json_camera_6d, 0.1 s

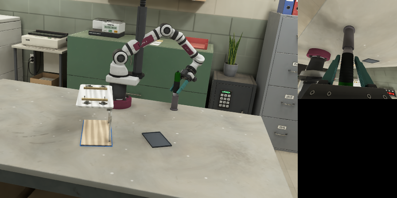R 153 -49 1910, -60 77 -22, 63 29 -72, 46. Camera 669, 9 -94 -32
{"arm": {"position": [0.153, -0.049, 1.910], "rotation": [0.485, 0.572, 0.661, 0.633, 0.293, -0.717], "gripper": 0.046}}

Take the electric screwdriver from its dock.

{"arm": {"position": [0.151, -0.049, 1.908], "rotation": [0.485, 0.574, 0.660, 0.631, 0.293, -0.719], "gripper": 0.046}}
